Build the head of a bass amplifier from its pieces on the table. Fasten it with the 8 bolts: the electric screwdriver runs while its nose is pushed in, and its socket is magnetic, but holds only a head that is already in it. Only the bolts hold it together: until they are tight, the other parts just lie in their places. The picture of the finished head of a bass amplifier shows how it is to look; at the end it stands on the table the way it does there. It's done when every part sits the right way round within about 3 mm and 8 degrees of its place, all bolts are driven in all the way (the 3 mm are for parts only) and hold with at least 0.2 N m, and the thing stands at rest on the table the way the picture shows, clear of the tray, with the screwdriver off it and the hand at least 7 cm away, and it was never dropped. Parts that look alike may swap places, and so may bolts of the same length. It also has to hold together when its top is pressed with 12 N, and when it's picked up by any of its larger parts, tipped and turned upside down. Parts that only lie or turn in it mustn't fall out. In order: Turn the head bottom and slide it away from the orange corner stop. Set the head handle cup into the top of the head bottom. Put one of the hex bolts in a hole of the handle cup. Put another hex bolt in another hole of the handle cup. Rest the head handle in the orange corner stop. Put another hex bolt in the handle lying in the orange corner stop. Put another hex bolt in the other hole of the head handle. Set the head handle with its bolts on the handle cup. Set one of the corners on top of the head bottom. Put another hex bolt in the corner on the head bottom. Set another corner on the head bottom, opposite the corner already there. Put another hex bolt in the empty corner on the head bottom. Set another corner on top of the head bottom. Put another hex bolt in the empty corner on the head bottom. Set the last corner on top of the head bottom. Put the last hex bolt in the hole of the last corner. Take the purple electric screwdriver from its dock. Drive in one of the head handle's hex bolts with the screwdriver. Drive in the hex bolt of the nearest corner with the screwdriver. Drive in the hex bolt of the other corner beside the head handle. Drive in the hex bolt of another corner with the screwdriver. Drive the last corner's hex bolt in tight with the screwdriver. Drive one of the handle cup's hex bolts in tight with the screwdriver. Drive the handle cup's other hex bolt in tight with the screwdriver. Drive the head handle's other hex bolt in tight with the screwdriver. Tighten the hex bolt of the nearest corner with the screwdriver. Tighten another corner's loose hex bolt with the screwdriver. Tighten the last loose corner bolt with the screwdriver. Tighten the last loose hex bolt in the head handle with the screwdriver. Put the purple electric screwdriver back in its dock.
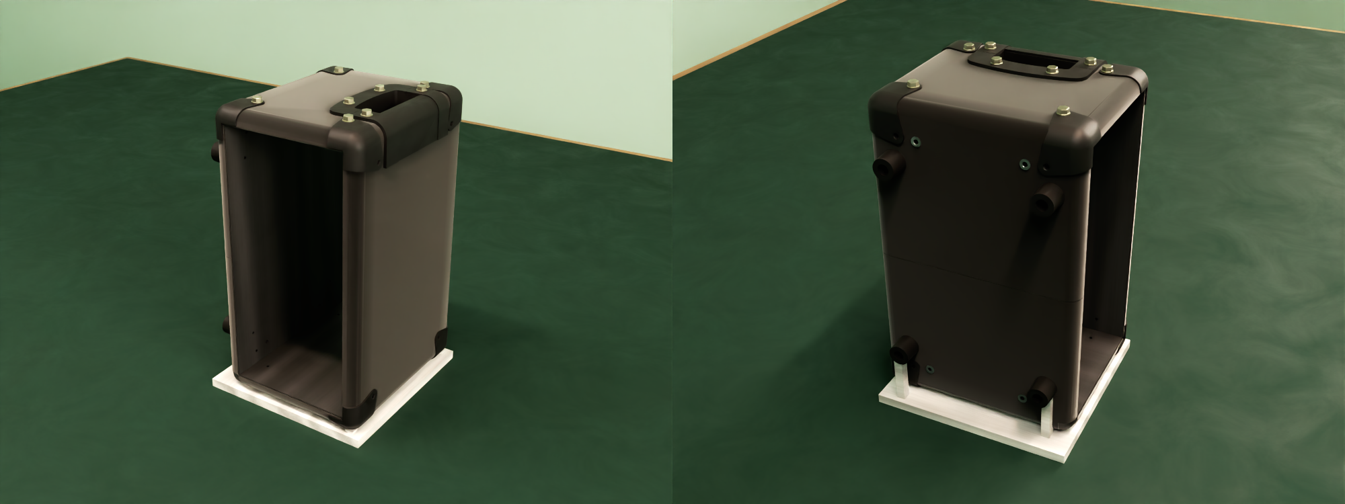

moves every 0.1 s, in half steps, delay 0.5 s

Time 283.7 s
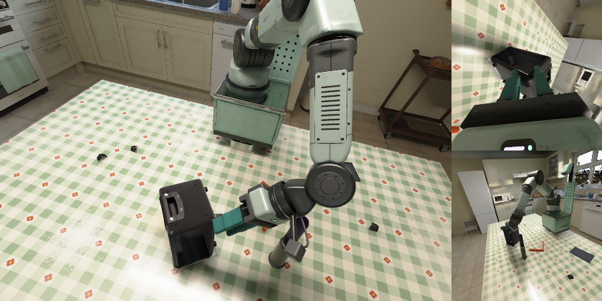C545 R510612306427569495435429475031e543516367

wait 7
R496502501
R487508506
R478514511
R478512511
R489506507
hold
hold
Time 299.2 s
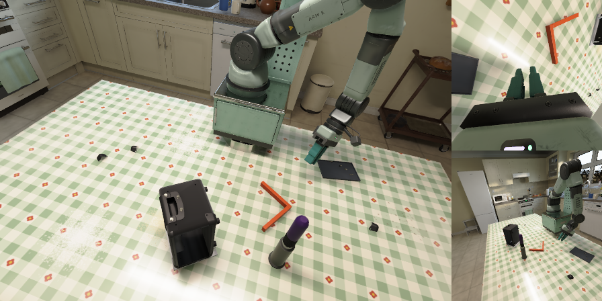C545 R592642386466588467425454453011e590511401

R591528512523458479500
R576524508522466483500
R566522502520472486500
R551520498513482492500
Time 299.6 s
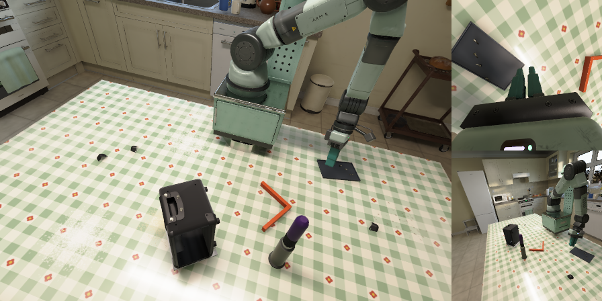C545 R615648390499595468439474425011e594513405

R533520498504490497500
R516514498
R506506497500500498500
R502500498
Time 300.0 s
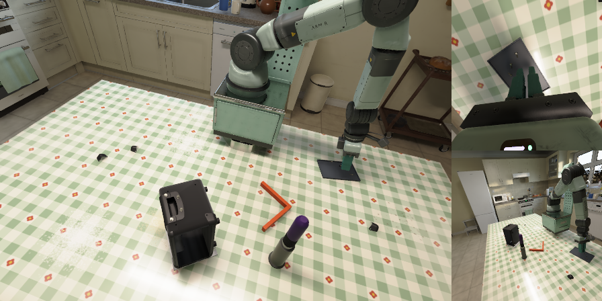C545 R633654393519597486460495408011e595519399

hold
hold
hold
hold
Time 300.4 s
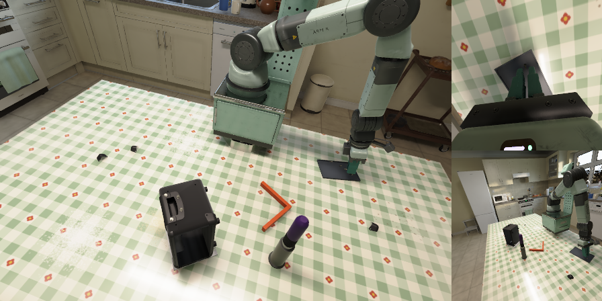C545 R639657393522597491467499406011e598524398

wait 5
R504504499500502502500
R512512498502504502500
R523514495
R527510491500504500500
R525504493
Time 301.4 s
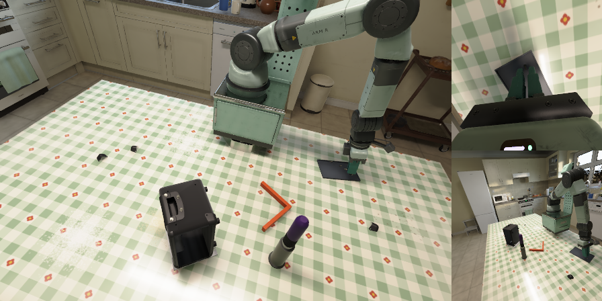C545 R639657393523597491466499406011e597524396

R514500498498502498500
hold
hold
R502500500
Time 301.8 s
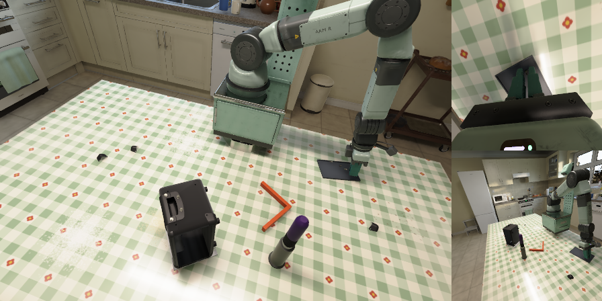C545 R642660392522597492464500407011e602525402

hold
hold
R500502502
R500506502
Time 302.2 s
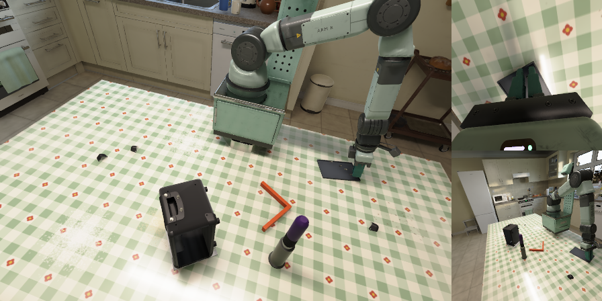C545 R645660391522597490463500407011e605526407

R500508502
R502508502
R500506500
R500506500
R498506498
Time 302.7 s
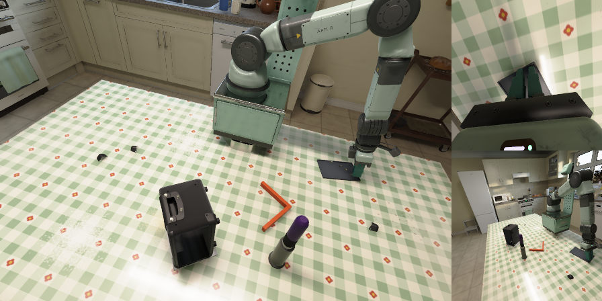C545 R645660392522597490463500407011e605527407

R500506500
R500500500
hold
hold
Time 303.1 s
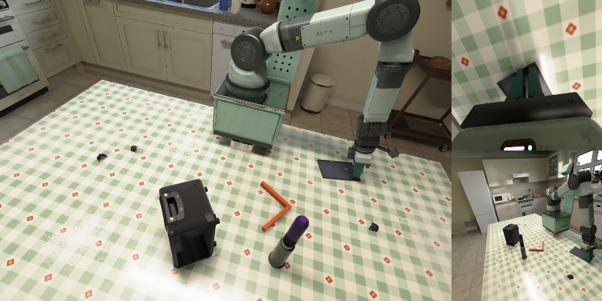C545 R645662392522597490463499407011e604528404

hold
hold
hold
R500500500500500500489
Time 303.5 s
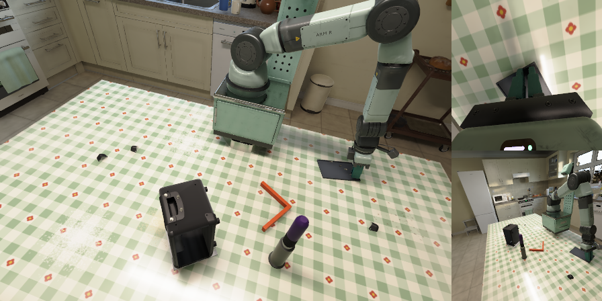C545 R645662392522597490463499407011e604529403

hold
hold
hold
hold
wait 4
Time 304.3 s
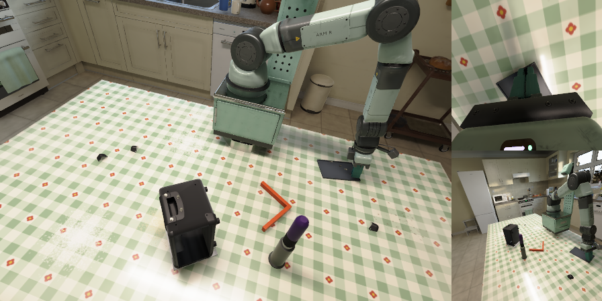C545 R645662392522597490463499407006e604529403

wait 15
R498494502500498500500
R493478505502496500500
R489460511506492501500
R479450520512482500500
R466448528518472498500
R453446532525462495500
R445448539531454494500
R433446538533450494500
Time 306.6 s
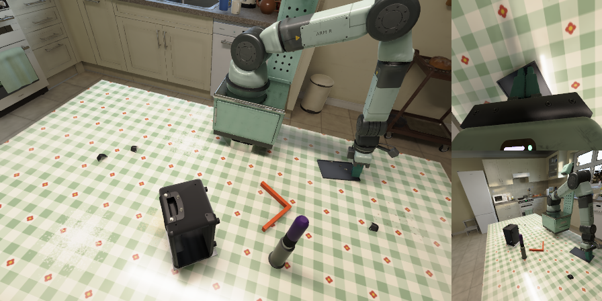C545 R644660392522597491464500407006e604527404

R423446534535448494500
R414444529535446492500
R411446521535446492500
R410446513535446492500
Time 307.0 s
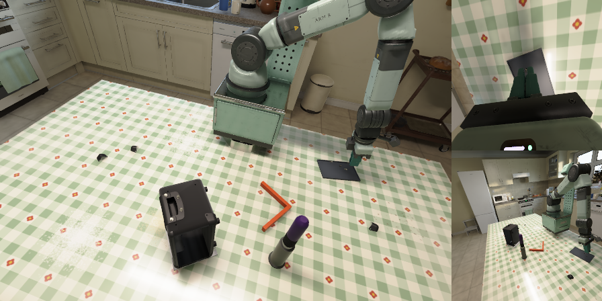C545 R638649397524597508483512402007e598516408

R411448505535446494500e476500471
R408454496535444494500
R405458488535444494500
R404458478533446494500
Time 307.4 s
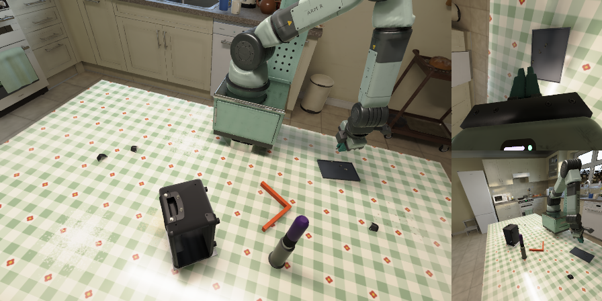C545 R622637405520590539521535409006e588509401

R405458468533444496500
R411460458533444498500
R413464453531442498500
R416466445531442498500
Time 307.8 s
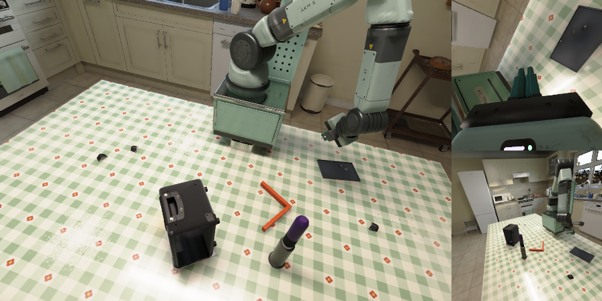C545 R603626406504576565555553435006e581507395

R421470439530442500500
R426476432528442502500
R430480431528442504500
R429480428528440506500
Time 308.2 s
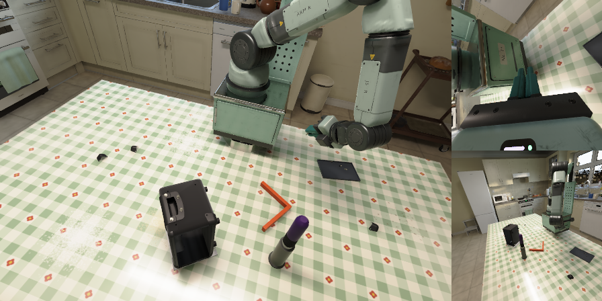C545 R583617400477558578575562476006e577511387

R431482429526440505500
R435480429526440505500e512512500
R438480430528440506500
R445482428527440508500
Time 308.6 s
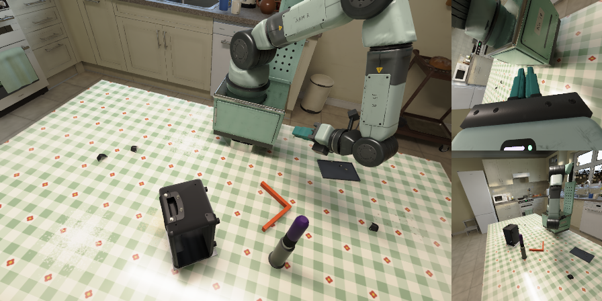C545 R566610387446543572576561521006e577516382

R449488425527440508500
R451492427527442510500
R451494427529442512500
R457494430529444512500
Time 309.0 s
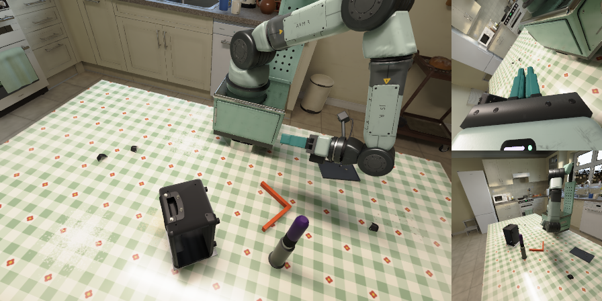C545 R552606373418528550556555562006e579520380

R457494428529442512500
R459496430529442512500
R462500433528446514500
R467502439526452515500
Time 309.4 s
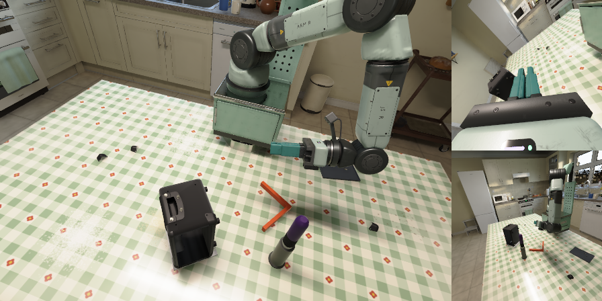C545 R540602357402515516521542588006e579520380

R473506446523458513500
R476510453519466510500
R479512461513478508500
R484514470507488505500
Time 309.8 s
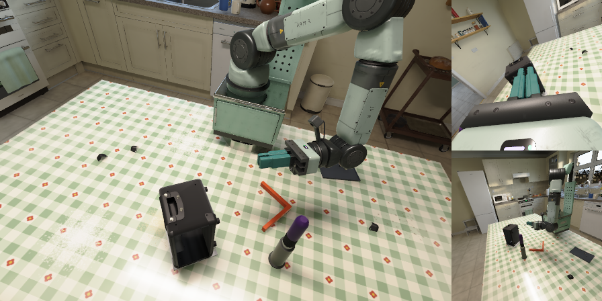C545 R530601343403507478480523595006e579519381

R489512478504494501500
R493508489
hold
hold
